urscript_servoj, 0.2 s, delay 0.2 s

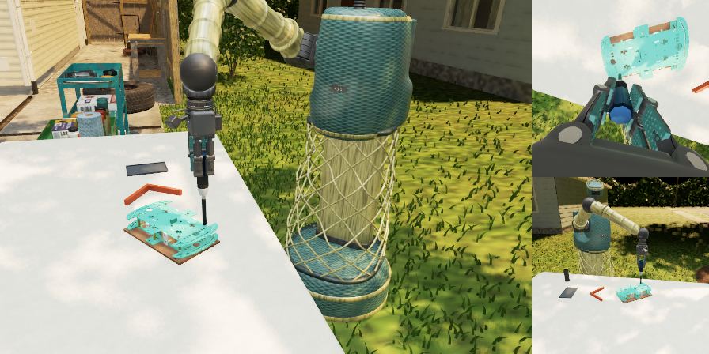R joints 118 10 35 67 140 63 71, 936 -92 217, 1 0 -100, -65 -76 -1, 26. Torso joints 631. Base. Camera 1685 487 599, -81 -43 -40, -48 88 3
servoj([2.0594, 0.1795, 0.6108, 1.1678, 2.4461, 1.1077, 1.2320])
rq_move(196)
set_torso([0.631])
set_base([0.000, 0.000, 0.0000])

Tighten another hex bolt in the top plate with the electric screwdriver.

servoj([2.0521, 0.1764, 0.6089, 1.1635, 2.4450, 1.1092, 1.2315])
rq_move(255)
set_base([0.000, 0.000, -0.0001])
